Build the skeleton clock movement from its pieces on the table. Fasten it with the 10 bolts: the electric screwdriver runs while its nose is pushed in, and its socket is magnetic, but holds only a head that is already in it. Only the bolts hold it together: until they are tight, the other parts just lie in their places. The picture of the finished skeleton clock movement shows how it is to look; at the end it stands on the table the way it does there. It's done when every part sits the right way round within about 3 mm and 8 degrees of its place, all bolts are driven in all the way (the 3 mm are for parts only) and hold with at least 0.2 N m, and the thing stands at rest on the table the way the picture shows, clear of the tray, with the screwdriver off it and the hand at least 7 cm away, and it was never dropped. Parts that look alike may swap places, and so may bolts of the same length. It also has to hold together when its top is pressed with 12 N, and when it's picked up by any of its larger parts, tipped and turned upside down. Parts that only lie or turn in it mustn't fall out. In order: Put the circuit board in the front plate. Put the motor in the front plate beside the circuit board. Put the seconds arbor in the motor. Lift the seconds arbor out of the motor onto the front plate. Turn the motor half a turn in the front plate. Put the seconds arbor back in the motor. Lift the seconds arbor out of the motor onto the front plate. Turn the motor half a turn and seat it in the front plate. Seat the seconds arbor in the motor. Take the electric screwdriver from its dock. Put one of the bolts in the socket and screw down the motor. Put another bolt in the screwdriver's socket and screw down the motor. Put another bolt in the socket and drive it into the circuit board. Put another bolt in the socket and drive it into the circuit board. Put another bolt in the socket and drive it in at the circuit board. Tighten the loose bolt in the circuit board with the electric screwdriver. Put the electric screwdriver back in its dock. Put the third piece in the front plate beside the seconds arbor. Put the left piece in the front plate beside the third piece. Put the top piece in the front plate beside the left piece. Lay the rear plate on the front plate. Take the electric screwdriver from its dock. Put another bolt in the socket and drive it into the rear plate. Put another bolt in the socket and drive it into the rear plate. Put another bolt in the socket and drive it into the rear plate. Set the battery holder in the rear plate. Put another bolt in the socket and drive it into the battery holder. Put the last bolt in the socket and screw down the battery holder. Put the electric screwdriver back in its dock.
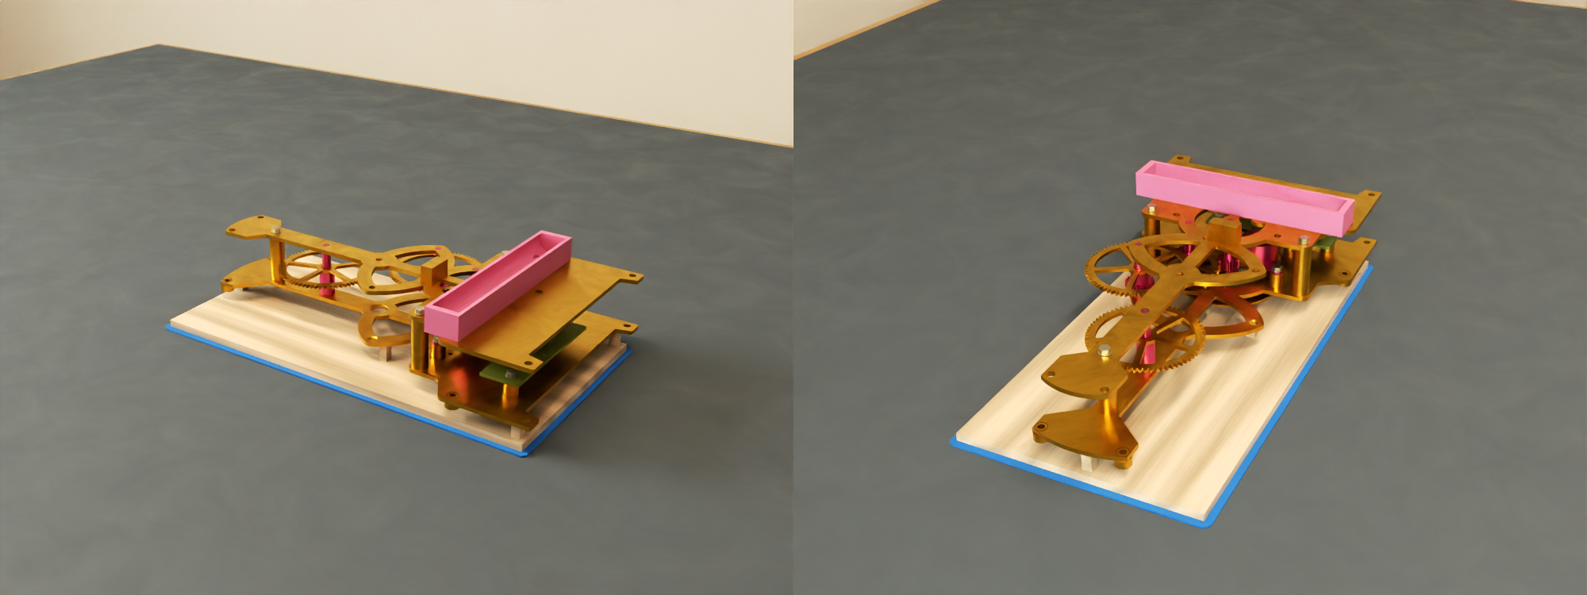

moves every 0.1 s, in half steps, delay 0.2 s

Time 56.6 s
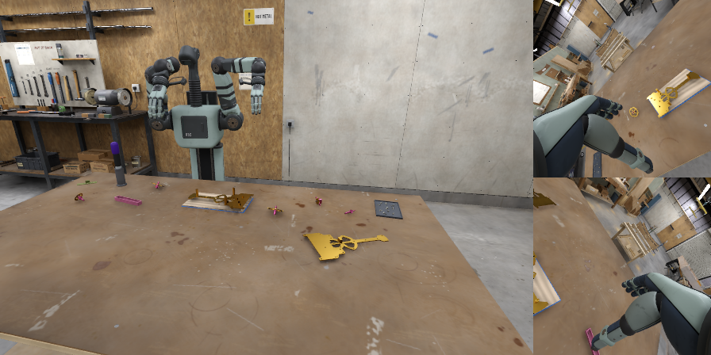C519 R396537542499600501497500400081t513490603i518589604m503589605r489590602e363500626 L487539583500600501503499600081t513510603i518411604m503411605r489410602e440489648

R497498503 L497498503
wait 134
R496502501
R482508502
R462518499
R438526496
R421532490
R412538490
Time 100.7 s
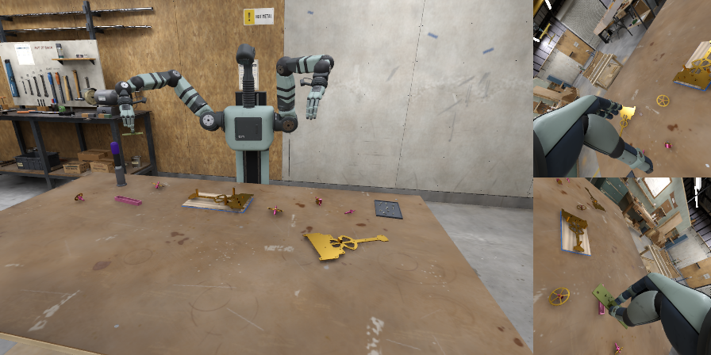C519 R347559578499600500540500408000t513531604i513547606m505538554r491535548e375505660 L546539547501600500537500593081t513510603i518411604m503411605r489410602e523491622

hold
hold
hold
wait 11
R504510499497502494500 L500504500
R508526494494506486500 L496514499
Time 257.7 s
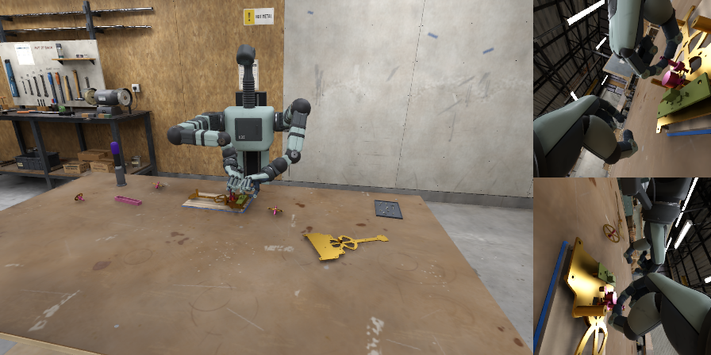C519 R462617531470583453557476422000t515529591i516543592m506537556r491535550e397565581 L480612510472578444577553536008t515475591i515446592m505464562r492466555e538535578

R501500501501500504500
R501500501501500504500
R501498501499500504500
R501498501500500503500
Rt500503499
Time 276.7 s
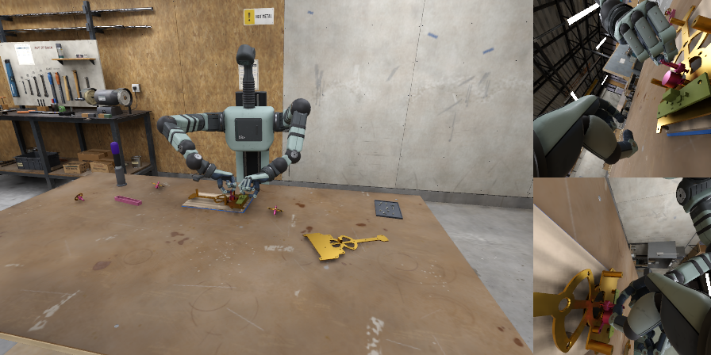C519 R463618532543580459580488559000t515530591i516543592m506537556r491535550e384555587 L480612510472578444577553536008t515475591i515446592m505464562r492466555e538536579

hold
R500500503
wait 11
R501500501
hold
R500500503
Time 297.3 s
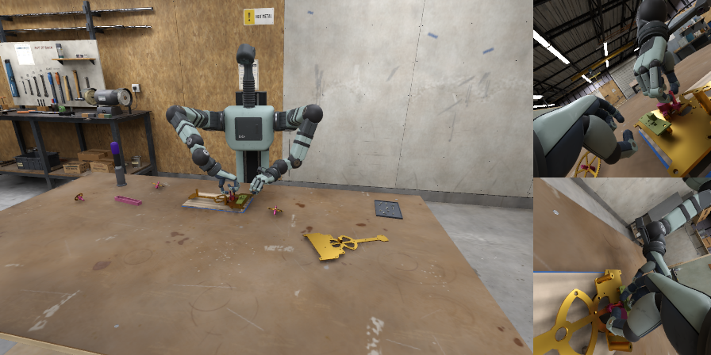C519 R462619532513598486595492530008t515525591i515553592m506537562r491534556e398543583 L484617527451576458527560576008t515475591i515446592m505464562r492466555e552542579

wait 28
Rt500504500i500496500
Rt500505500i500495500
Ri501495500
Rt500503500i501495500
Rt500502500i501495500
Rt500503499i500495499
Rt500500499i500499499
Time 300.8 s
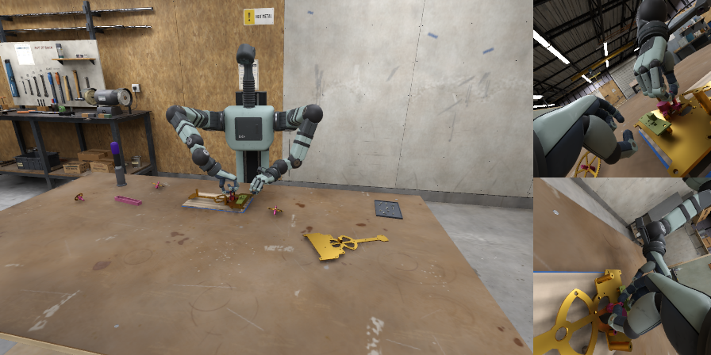C519 R462619532513598486595492530000t515530591i516546592m506537562r491534556e398543583 L484617527451576458527560576008t515475591i515446592m505464562r492466555e552542579

Rt500502498i500498498m500500498r500500498
Rm500500497
Rt500504498i500496498r500500497
Rm500500497
Rr500500498
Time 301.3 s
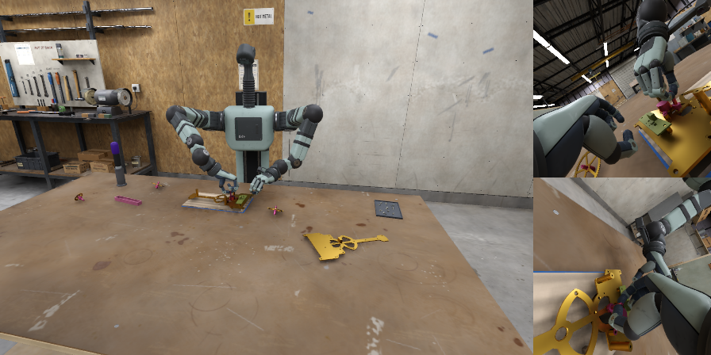C519 R462619532513598486595492530000t514530590i516545592m506537560r491534553e398543583 L485617527451576458527560576008t515475591i515446592m505464562r492466555e552542579

Rm500500497r500500498
hold
Rr500501498
hold
hold
Rt501503499
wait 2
Rt500503499
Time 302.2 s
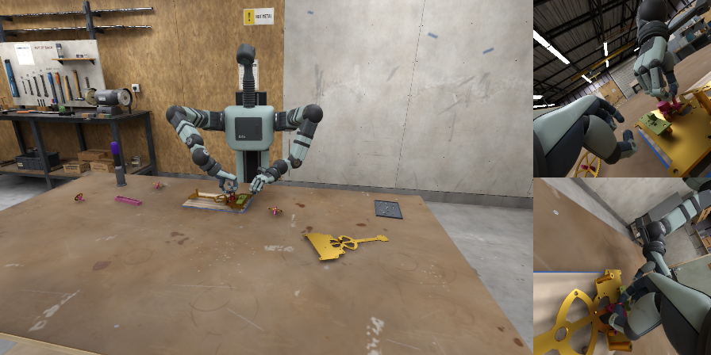C519 R462619532513598486595492530000t515530590i516545592m506537556r491535550e398543583 L485617527451576458527560576008t515475591i515446592m505464562r492466555e552542579

hold
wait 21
R499494501
R499492501
R500492500503500503500
R501496501504500504500
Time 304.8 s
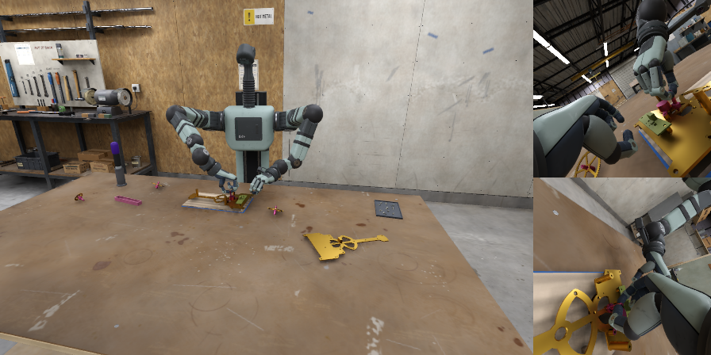C519 R462618532513598486595492530000t515530590i516545592m506537556r491535550e398543583 L484617527451576458527560576008t515475591i515446592m505464562r492466555e552542579

R503498503504500507500
R503498503504500507500i501497498
R503498500504500507500
R501498499503500508500
R503498500503500508500
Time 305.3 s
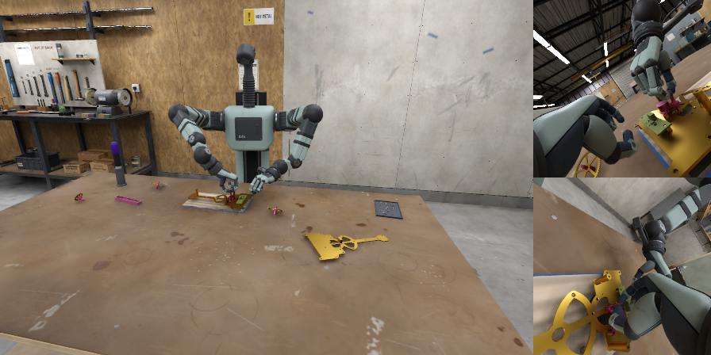C519 R463618532507599491595496529000t515530590i516545592m506537556r491535550e402542582 L485617527451576458527560576008t515475591i515446592m505464562r492466555e552542579

R501498501504502507500
R501498501503502506500
R500498500501500504500
hold
hold
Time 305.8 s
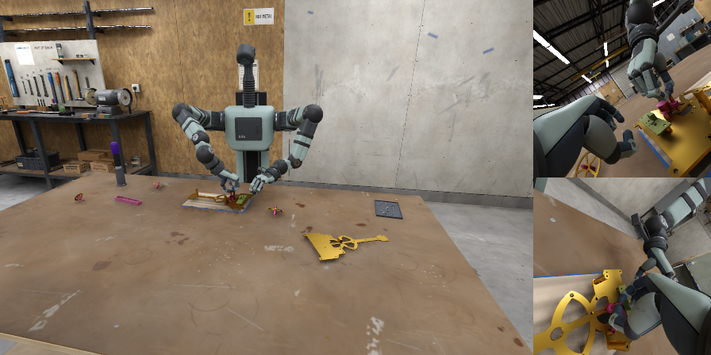C519 R463618531501600494596501529000t515530590i516545592m506537556r491535550e406540581 L485617527451576458527560576008t515475591i515446592m505464562r492466555e552542579

hold
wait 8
R500498503
hold
hold
hold
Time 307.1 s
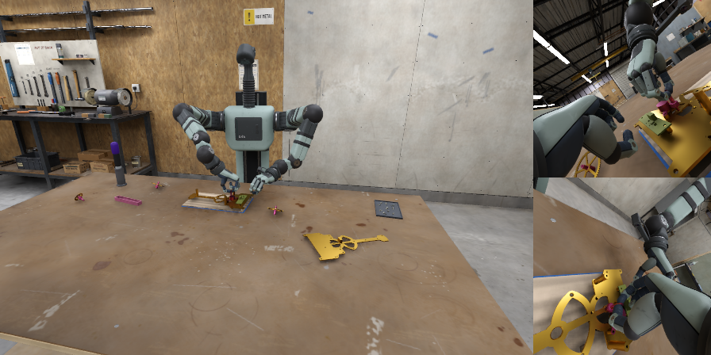C519 R463618531501600494596501529000t515530590i516545592m506537556r491535550e406540581 L485617527451576458527560576008t515475591i515446592m505464562r492466555e552542579

hold
Ri500497499
hold
hold
hold
hold
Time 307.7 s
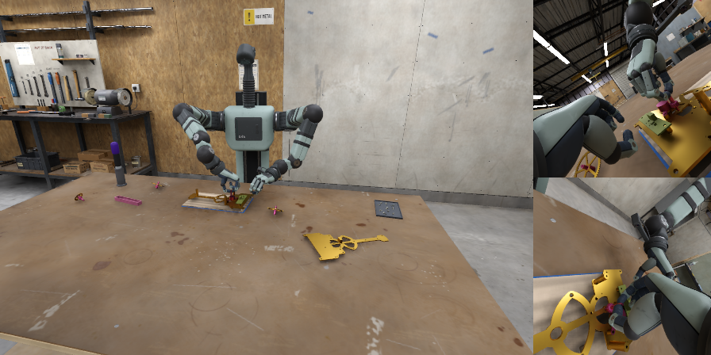C519 R463618531501600494596501529000t515530590i516545592m506537556r491535550e406540581 L485617527451576458527560576008t515475591i515446592m505464562r492466555e552542579

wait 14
R500498503501500501500
R500496503500500503500
R500492503
R500488503
R499488501
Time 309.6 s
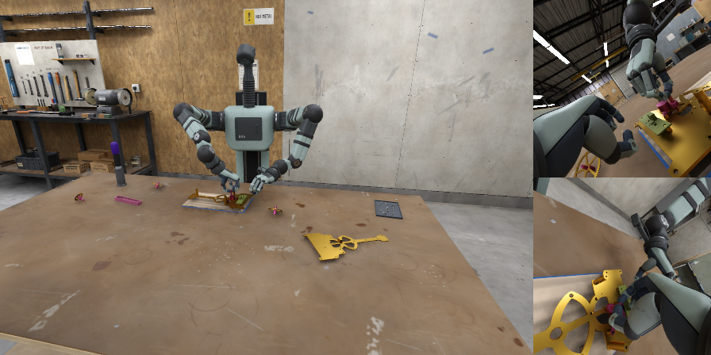C519 R463617532500600494596502529000t515530590i516545592m506537556r491535550e407540581 L485617527451576458526560576008t515475591i515446592m505464562r492466555e552542579

R500488503t501504499i501496498
R500488503
R499490504
R493494510501500501500
R485496519
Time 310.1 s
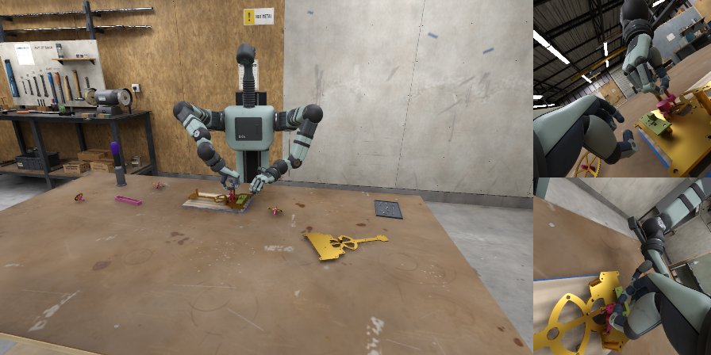C519 R463614532500600494596502529000t515530591i516545592m506537556r491535550e406538581 L485617527451576458526560576008t515475591i515446592m505464562r492466555e552542579

R477498530501500501500e473498508
R470500537504500501500
R467498537504500501500
R468498533504500501500
R475500526504500501500
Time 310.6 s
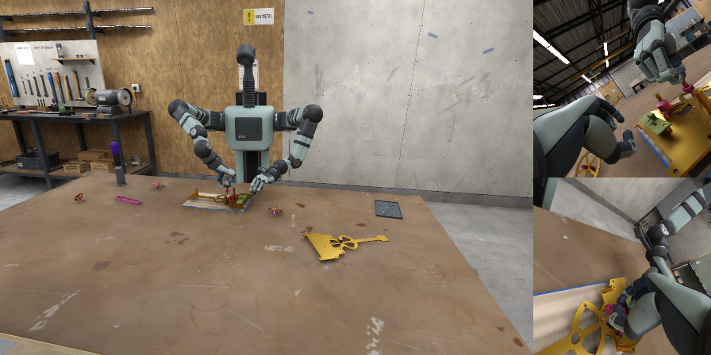C519 R457614539498600496596503529000t515530591i516545592m506537556r491535550e399536584 L484617527451576458527560576008t515475591i515446592m505464562r492466555e552542579

R482502519
R492506511
R499508504
hold
hold
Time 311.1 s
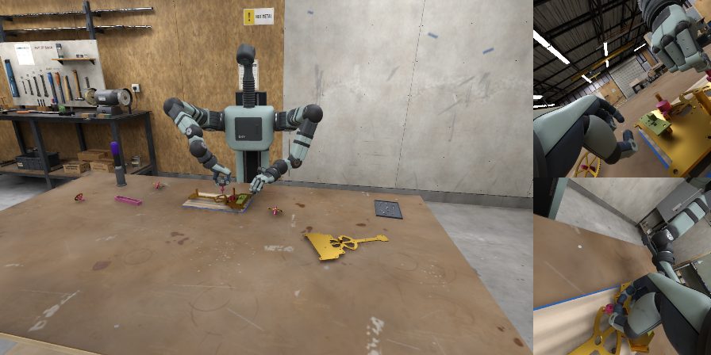C519 R453615543498600498596502529000t515530591i516545592m506537556r491535550e395535586 L484617527451576458527560576008t515475591i515446592m505464562r492466555e552542579

hold
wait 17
R500500503501500496500
R499502501501500493500
R499504501501500490500
R500502500501500487500
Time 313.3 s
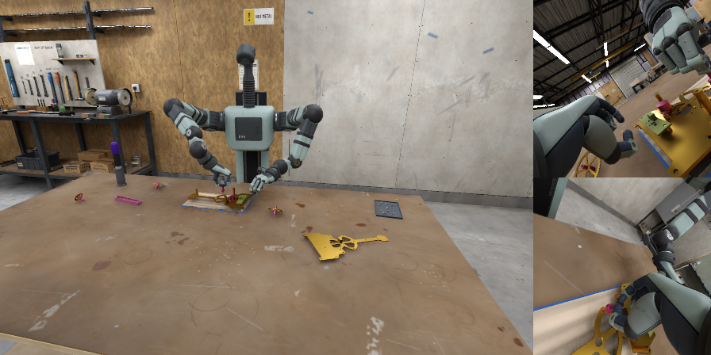C519 R453616543501600499596499529000t515530591i516545592m506537556r491535550e394536586 L485617527451576458527560576008t515475591i515446592m505464562r492466555e552542579

R500500500501500490500
Rt500503499
hold
hold
hold
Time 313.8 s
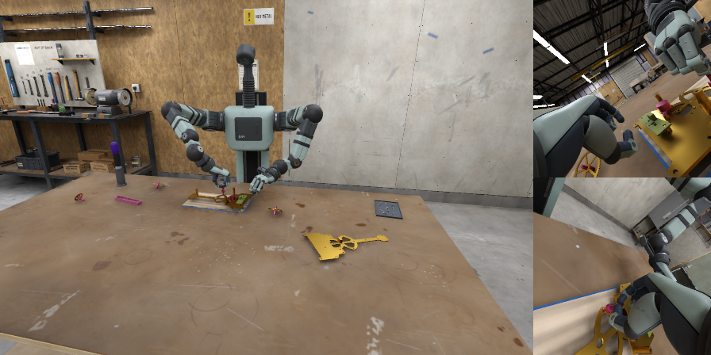C519 R453617543507600500595493529000t515530591i516545592m506537556r491535550e392539586 L484617527451576458527560576008t515475591i515446592m505464562r492466555e552542579

Rt501503498
hold
hold
hold
hold
